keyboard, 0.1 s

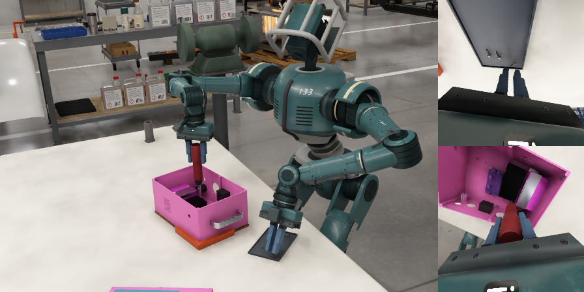R -102 645 1490, 0 100 -1, -94 0 35, 34. L 110 801 1202, -29 89 -34, 76 0 -65, 12. Base. Camera 833, -2 38 93, 100 5 0

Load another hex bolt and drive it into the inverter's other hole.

R> x34 L> f3
